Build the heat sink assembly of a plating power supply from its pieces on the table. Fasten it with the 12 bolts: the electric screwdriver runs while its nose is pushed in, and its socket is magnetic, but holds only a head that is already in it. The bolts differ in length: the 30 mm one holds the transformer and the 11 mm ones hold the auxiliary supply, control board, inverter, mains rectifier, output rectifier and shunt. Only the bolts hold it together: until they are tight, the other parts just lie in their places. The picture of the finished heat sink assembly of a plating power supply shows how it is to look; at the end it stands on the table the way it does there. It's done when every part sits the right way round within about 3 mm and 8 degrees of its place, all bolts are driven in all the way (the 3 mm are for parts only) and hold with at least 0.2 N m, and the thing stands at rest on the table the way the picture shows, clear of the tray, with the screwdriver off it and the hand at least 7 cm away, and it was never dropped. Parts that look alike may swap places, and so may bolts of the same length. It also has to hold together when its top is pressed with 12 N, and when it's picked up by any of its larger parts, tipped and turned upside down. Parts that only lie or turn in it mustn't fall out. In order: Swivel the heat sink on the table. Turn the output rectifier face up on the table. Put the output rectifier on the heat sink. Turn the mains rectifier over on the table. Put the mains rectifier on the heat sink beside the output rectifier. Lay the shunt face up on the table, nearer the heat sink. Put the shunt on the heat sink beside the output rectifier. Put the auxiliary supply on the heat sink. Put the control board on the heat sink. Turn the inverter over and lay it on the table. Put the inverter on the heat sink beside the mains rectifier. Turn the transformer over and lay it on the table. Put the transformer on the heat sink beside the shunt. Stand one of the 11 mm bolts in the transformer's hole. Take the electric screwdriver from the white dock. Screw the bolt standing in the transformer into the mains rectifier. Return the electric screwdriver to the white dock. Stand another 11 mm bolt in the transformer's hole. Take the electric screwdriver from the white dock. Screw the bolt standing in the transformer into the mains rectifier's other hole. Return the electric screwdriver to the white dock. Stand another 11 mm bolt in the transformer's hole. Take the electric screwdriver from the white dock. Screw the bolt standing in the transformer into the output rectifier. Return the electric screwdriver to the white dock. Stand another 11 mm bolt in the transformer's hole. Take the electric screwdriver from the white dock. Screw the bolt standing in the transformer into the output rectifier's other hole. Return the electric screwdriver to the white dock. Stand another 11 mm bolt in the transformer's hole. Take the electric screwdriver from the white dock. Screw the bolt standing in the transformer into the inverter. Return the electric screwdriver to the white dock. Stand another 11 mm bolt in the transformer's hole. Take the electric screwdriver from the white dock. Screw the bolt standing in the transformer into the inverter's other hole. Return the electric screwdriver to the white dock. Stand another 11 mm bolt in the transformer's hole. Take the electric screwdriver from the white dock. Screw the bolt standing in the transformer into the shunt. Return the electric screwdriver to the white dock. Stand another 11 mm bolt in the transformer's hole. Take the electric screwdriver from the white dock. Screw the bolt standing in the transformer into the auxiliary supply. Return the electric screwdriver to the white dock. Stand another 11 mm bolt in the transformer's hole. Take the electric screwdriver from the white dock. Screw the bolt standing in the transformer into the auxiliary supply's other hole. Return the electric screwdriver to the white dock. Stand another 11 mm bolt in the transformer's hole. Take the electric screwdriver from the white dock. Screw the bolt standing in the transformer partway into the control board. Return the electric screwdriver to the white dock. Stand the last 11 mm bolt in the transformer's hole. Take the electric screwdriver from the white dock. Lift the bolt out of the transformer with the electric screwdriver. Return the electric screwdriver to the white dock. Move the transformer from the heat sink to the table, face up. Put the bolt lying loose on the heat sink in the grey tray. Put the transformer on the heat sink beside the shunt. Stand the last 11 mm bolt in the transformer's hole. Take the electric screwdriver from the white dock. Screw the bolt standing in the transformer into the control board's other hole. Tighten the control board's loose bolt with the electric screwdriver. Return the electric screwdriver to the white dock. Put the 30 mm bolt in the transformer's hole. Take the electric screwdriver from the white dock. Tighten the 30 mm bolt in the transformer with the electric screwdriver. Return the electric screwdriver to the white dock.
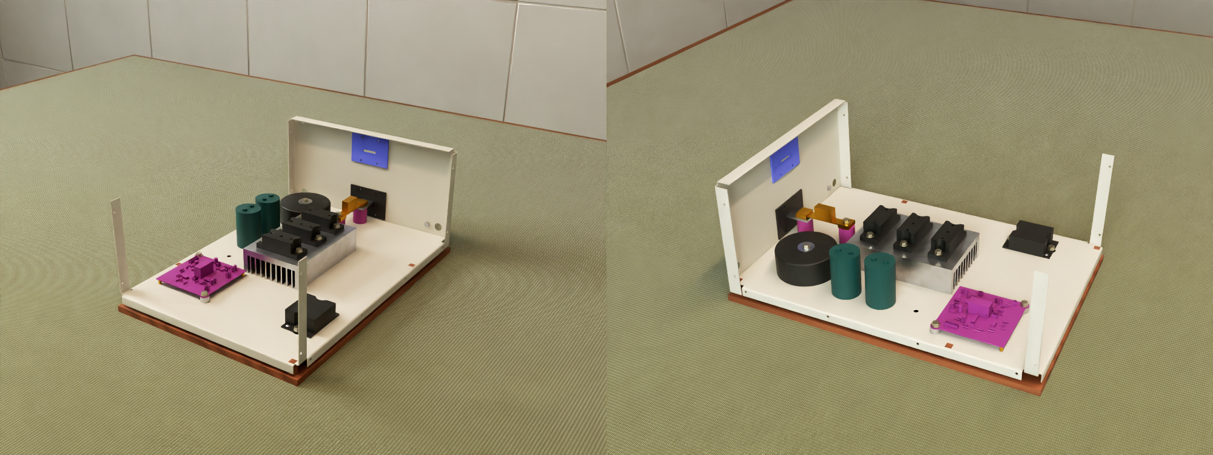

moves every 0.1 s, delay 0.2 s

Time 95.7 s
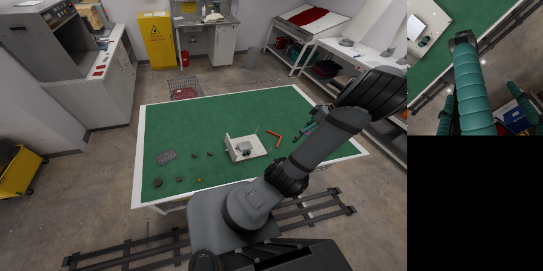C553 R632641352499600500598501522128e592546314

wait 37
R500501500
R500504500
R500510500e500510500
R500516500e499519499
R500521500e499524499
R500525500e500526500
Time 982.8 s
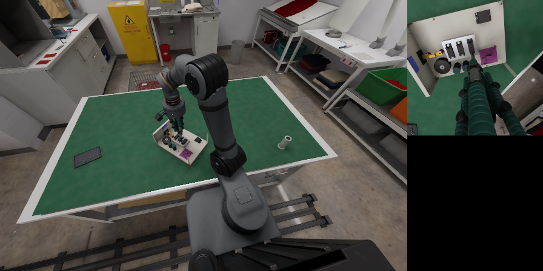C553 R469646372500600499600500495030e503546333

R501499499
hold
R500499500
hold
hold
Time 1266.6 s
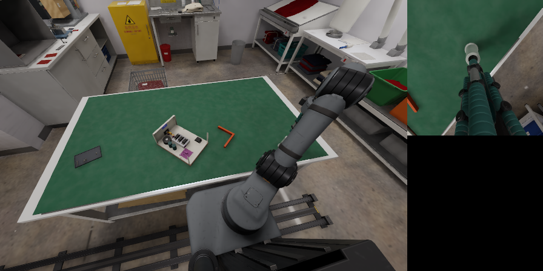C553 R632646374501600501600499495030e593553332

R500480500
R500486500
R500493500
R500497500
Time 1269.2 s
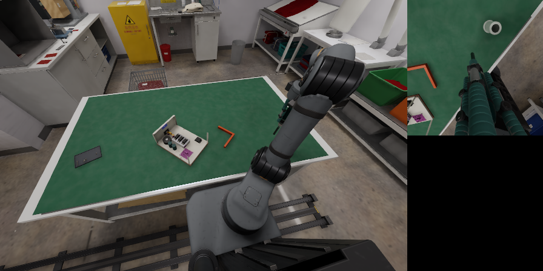C553 R603628375501600501600499495030e572543325

R449500502
R450499502
R449499502
R448499502
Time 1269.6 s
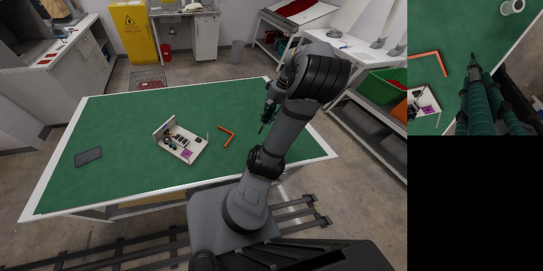C553 R581628376501600501600499495030e561540321

R449499502
R450499502
R449499502
R449499503
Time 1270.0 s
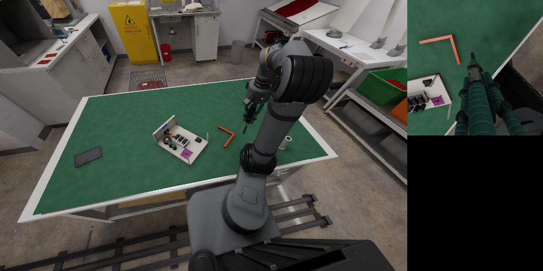C553 R559628376501600501600499494030e551540319

R450499503
R450499502
R450499502500499501500
R450499502
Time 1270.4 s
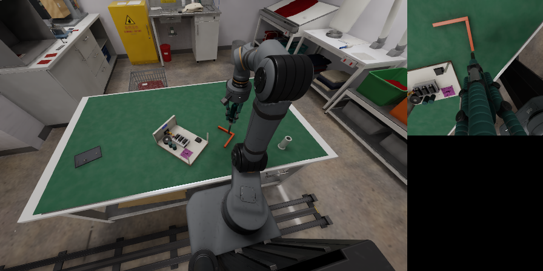C553 R539628377501600500600499494030e542539320

R450499502
R449498502
R449499502
R450500502500500501500
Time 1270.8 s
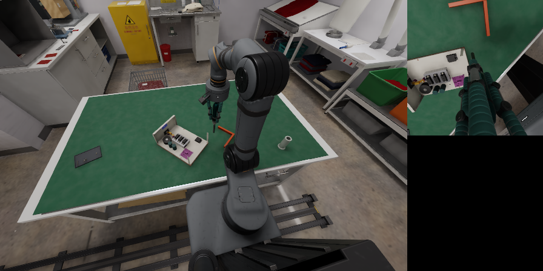C553 R514628378501600500600499495030e531540324

R450500503
R450499503
R450499502
R450499501
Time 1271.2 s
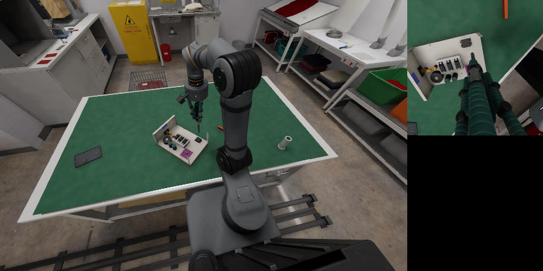C553 R492628379501600499600499495030e519542329

R450499502
R450499502
R450499502
R451501502
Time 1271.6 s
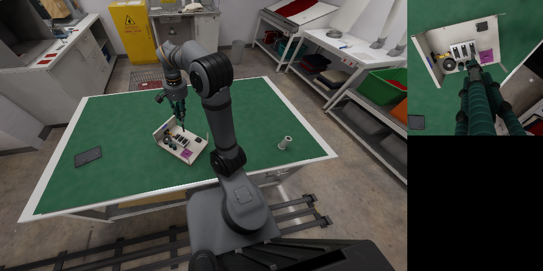C553 R470627380501600499600499495030e504546334

R455505502
R463513502
R475523502
R486530501500500501500
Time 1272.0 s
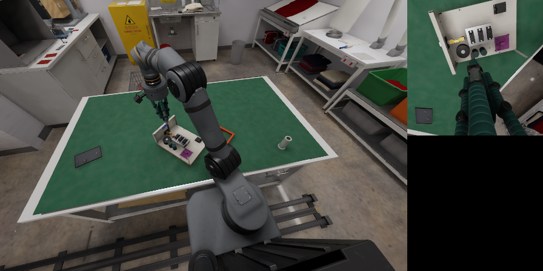C553 R448629381501600499600499495030e488553339

R495532501
R500527501
R501516500
R502507499
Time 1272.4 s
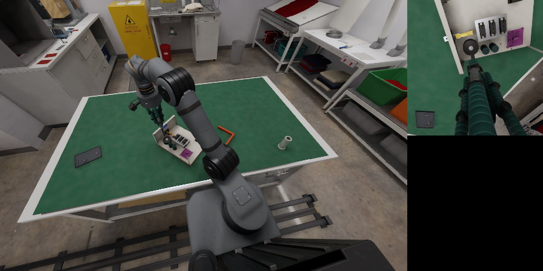C553 R441641381501600499600499495030e482559341

hold
R501500500
hold
R500499500
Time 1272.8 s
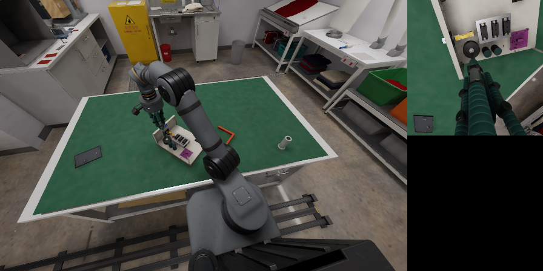C553 R441646381500600499600499495030e482559342

hold
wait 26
R500500500
R501501501
R501502501
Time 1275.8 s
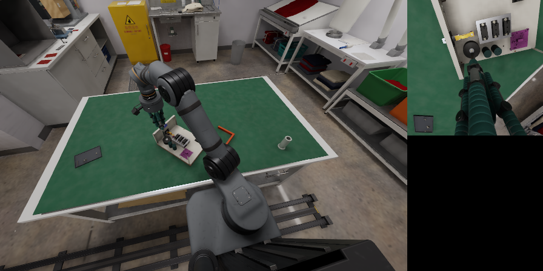C553 R441646381500600499600499495030e482559342

R501503501
R501503501
R501503501
R501503501
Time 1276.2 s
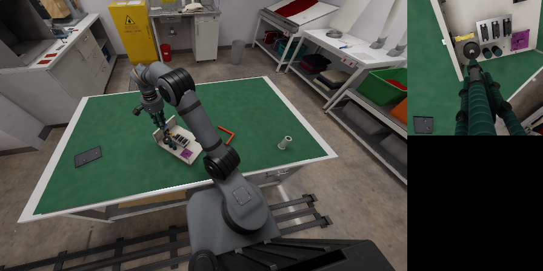C553 R441648382500600499600499495030e482559342

R501502500
R501501500
R500500500
R500500500
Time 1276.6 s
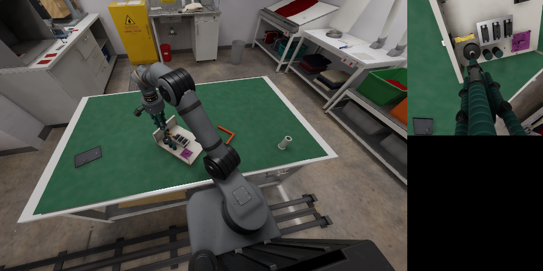C553 R441649382500600499600500495030e482560343

R500500500
R500501500
hold
R500500500
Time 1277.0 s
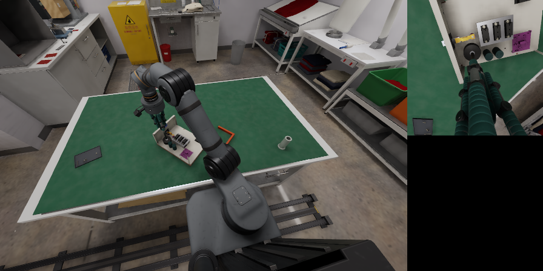C553 R441650382500600499600499495030e482560343

R500500500
hold
R501501499
hold
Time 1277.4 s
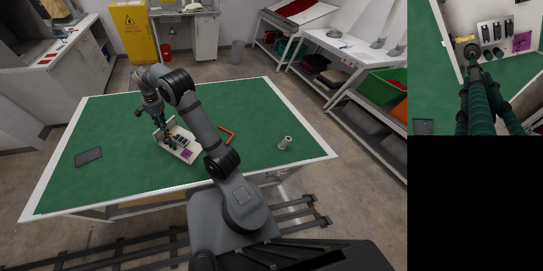C553 R441650382500600499600499495030e482560343

R500499500
hold
hold
hold
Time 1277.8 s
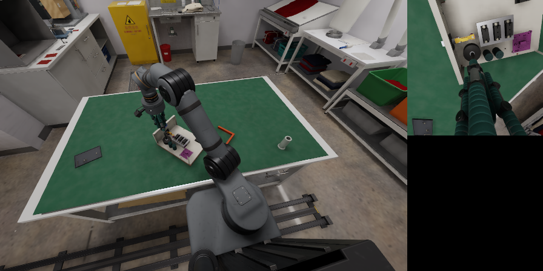C553 R441650382500600499600500495030e482560343

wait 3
R500501500
R500504499
R500505499
R500504500
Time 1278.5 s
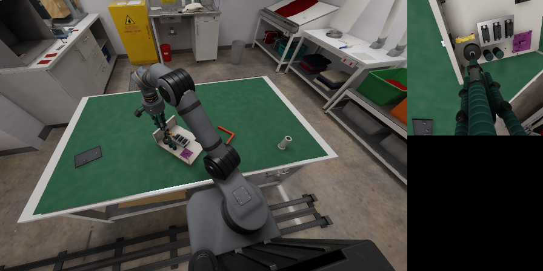C553 R441650382500600499600499495030e481560343

hold
hold
hold
hold
